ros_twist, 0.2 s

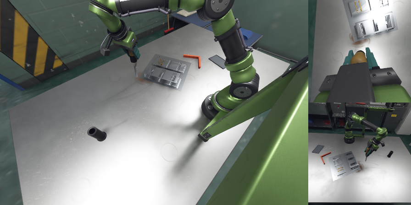R 444 223 229, 13 -41 -90, -94 -34 1, 37. Camera 31 455 531, 39 -35 -85, -66 -75 0

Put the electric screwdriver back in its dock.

twist: {linear: {x: -0.095, y: 0.212, z: 0.064}, angular: {x: -0.01, y: -0.01, z: 1.38}}
gripper: {position: 0.027}
